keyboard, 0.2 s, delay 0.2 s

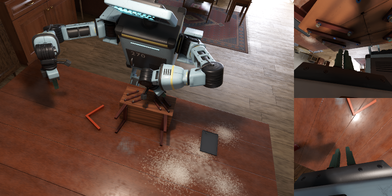R -406 783 791, 0 100 0, 51 1 -86, 18. L 172 834 826, 53 80 27, -50 5 86, 6. Base. Camera 1019, 7 73 69, 100 -9 0

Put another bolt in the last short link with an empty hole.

L> f1 x6
